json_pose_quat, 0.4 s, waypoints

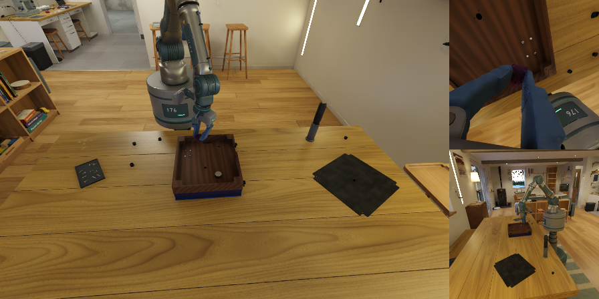R 491 140 906, -13 -21 -97, -57 -79 24, 23. Base. Camera 1226 201 1467, -74 7 -67, 7 100 2
{"arm": {"position": [0.491, 0.140, 0.906], "rotation": [0.119, 0.944, -0.305, -0.029], "gripper": 0.023}, "base": [0.000, 0.000, 0.000]}

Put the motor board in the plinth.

{"arm": {"position": [0.490, 0.095, 0.890], "rotation": [0.126, 0.989, -0.084, 0.001], "gripper": 0.020}}
